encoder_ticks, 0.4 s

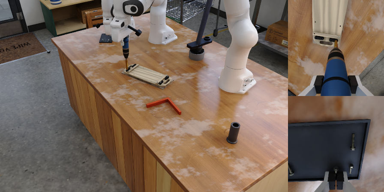R joints -49 18 1 159 -10 4 -181, 315 -618 20, -1 1 -100, -60 -80 0, 2. L joints 35 21 14 108 -8 53 -7, 480 -97 212, 0 5 -100, 87 49 2, 37. Camera 1173 1180 917, -43 -67 -60, -84 55 -2
1492,2256,2063,3856,1932,2090,-9,2,2448,2290,2203,3280,1960,2652,1965,37

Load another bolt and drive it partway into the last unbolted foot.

1505,2189,2085,3867,1981,2142,80,0,2537,2329,2178,3217,1838,2730,2094,0
